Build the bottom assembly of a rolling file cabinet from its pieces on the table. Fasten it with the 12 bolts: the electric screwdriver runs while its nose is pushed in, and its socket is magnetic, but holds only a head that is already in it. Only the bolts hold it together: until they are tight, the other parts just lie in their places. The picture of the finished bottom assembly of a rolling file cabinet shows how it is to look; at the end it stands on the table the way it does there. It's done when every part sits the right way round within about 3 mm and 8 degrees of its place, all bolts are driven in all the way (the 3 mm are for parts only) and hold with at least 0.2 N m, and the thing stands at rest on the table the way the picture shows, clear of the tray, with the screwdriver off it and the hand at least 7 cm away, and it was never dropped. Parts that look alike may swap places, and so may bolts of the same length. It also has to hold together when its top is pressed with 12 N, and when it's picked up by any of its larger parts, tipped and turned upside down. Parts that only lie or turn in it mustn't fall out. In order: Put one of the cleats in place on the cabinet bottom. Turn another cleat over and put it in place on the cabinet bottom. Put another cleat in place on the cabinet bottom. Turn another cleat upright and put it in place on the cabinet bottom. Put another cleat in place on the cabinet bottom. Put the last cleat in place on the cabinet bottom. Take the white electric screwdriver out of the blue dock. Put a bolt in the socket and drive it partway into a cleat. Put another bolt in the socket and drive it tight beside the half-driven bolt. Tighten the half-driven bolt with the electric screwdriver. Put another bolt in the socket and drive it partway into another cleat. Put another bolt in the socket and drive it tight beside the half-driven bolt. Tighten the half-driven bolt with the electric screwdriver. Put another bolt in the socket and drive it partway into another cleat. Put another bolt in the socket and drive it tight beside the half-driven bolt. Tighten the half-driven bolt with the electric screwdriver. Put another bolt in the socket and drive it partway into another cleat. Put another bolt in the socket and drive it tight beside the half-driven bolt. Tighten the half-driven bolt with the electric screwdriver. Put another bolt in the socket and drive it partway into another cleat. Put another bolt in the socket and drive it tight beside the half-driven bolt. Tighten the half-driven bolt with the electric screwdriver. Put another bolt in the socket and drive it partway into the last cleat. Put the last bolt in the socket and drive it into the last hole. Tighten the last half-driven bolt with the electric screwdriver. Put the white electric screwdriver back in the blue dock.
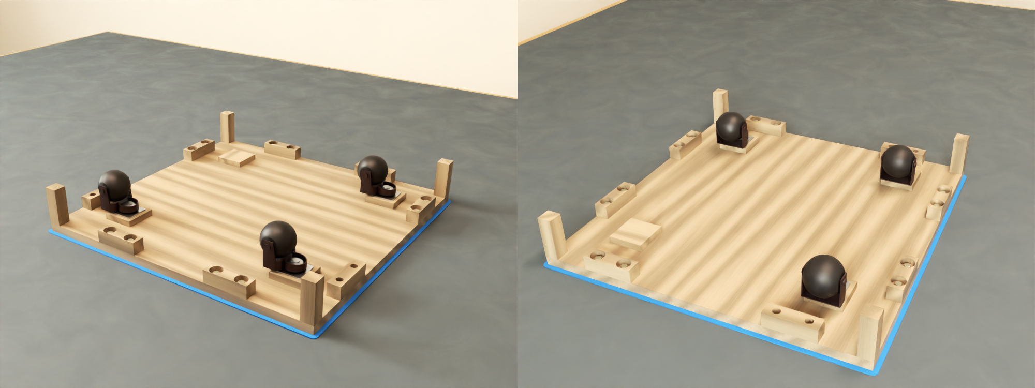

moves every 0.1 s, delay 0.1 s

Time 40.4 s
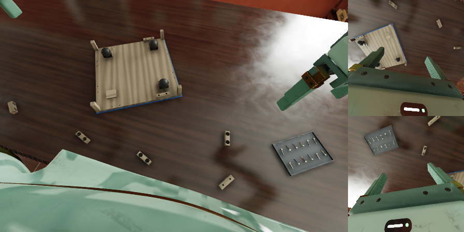C564 R561559292500600500403500477110e619505248 L409539329500600500404500529110e379478264

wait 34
R503501501500499500500
R509504503500498500500
R518509506500495500500
R529515510500492500500
